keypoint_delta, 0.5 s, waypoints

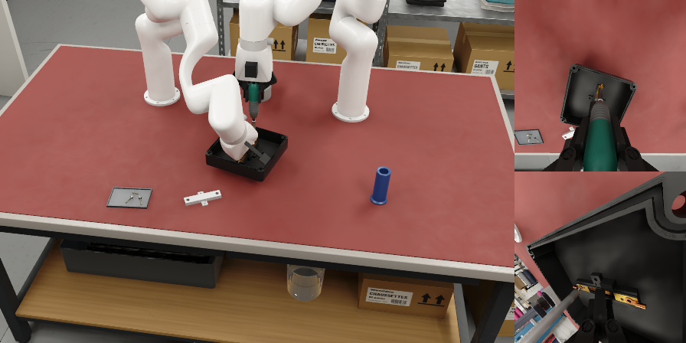R -36 1036 1334, 19 81 56, -63 53 -56, 0. L -10 883 1392, -1 100 -1, 99 0 -15, 30. Camera 1869, 0 64 76, 100 0 0

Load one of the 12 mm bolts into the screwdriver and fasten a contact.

R500503501500501501500501501 L500511499472501505530501497
